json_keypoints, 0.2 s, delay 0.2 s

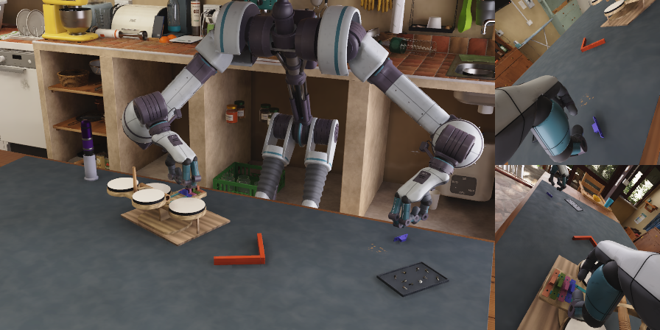R 650 -124 856, 0 0 -100, 41 91 0, 12, tips 24 36 133, 26 81 135, 9 55 92. L 572 527 818, 0 0 -100, -82 58 0, 12, tips 24 -35 134, 26 -81 135, 9 -54 93. Base. Camera 2038 650 1547, -86 -35 -37, -38 93 0
{"right": {"points": [650.8, -124.0, 976.4, 644.0, -138.7, 856.5, 656.9, -109.9, 856.3], "thumb": [24.1, 35.8, 132.8], "index": [26.0, 80.9, 135.1], "middle": [8.7, 54.6, 92.3]}, "left": {"points": [571.7, 526.7, 938.3, 558.7, 536.2, 818.3, 584.5, 517.9, 818.2], "thumb": [24.2, -35.5, 133.5], "index": [26.1, -81.0, 135.5], "middle": [8.8, -54.1, 93.0]}, "base": [0.0, 0.0, 0.000]}

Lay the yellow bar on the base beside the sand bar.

{"right": {"points": [651.7, -125.9, 983.4, 644.7, -140.6, 863.4, 657.8, -111.8, 863.3], "thumb": [24.2, 35.8, 132.9], "index": [26.1, 80.9, 135.0], "middle": [8.7, 54.6, 92.2]}, "left": {"points": [571.9, 526.8, 938.3, 558.8, 536.3, 818.4, 584.8, 518.0, 818.3], "thumb": [24.2, -35.5, 133.6], "index": [26.1, -81.1, 135.5], "middle": [8.8, -54.1, 92.4]}, "base": [-0.1, 0.0, 0.000]}
